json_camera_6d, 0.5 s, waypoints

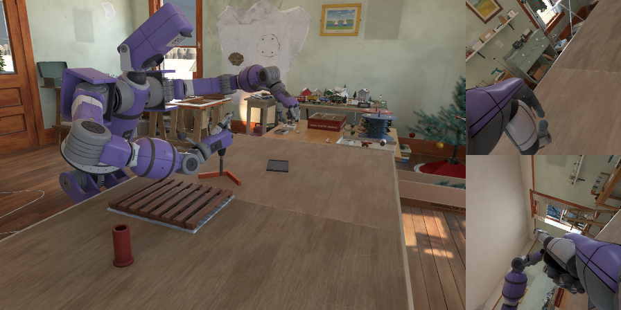R -38 -114 1128, 4 -62 78, 99 -8 -11, 0, tips 67 95 80, 21 34 77, 5 29 63, -11 27 58. L 218 -120 1291, 8 95 29, -62 -17 76, 0, tips 17 -36 106, 18 -58 108, 7 -43 74, -10 -40 66. Base. Camera 1237, 2 -96 -29
{"right": {"position": [-0.038, -0.114, 1.128], "rotation": [-0.135, -0.780, -0.611, 0.990, -0.082, -0.114], "gripper": 0.000, "thumb": [0.067, 0.095, 0.080], "index": [0.021, 0.034, 0.077], "middle": [0.005, 0.029, 0.063], "ring": [-0.011, 0.027, 0.058]}, "left": {"position": [0.218, -0.120, 1.291], "rotation": [-0.778, 0.241, -0.580, -0.622, -0.175, 0.763], "gripper": 0.000, "thumb": [0.017, -0.036, 0.106], "index": [0.018, -0.058, 0.108], "middle": [0.007, -0.043, 0.074], "ring": [-0.010, -0.040, 0.066]}, "base": [0.000, 0.000, 0.000]}

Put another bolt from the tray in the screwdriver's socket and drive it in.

{"right": {"position": [-0.043, -0.087, 1.137], "rotation": [-0.141, -0.787, -0.601, 0.990, -0.094, -0.109], "gripper": 0.000, "thumb": [0.064, 0.096, 0.079], "index": [0.021, 0.034, 0.073], "middle": [0.005, 0.030, 0.060], "ring": [-0.011, 0.029, 0.057]}, "left": {"position": [0.219, -0.113, 1.300], "rotation": [-0.526, 0.241, -0.816, -0.849, -0.206, 0.486], "gripper": 0.000, "thumb": [0.017, -0.036, 0.107], "index": [0.018, -0.058, 0.108], "middle": [0.007, -0.043, 0.075], "ring": [-0.010, -0.040, 0.066]}, "base": [0.000, 0.000, 0.000]}
